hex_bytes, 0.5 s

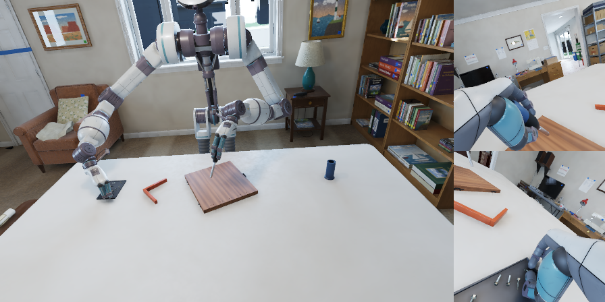R -653 756 977, 12 99 -7, 53 -12 -84, 0, tips 24 45 133, 27 73 135, 9 55 93. L -96 581 1009, -32 89 -33, 7 37 93, 21, tips 22 -36 153, 34 -79 154, 8 -77 154. Base. Camera 760, -4 49 87, 100 9 0

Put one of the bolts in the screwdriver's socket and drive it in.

8017FA827800800800FFF8008418018007B67FF800800800800800800800800800F1C800800800800800800800800800800800800
